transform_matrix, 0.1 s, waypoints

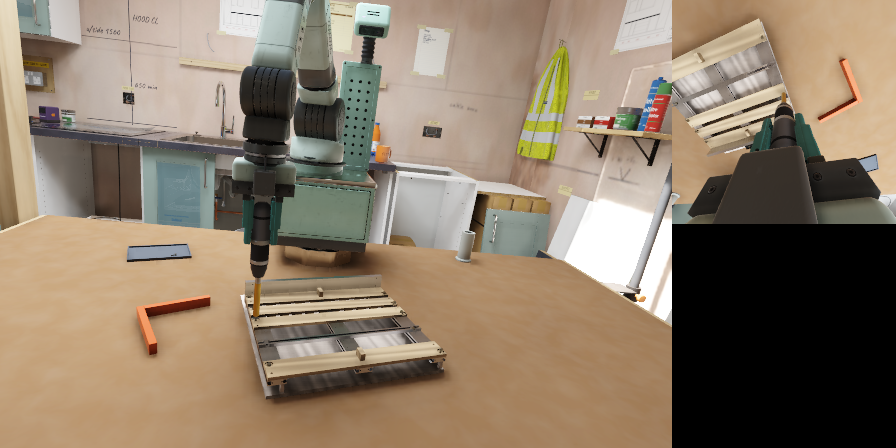R 446 -114 953, -1 0 -100, 13 -99 0, 31. Camera 1062 -43 1160, -96 8 -27, 5 99 11
matrix: 0.992 0.126 -0.009 0.446 0.126 -0.992 -0.002 -0.114 -0.010 0.001 -1.000 0.953; gripper: 0.031

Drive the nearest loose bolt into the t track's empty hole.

matrix: 0.993 0.114 -0.012 0.445 0.114 -0.994 -0.001 -0.114 -0.012 0.000 -1.000 0.955; gripper: 0.000
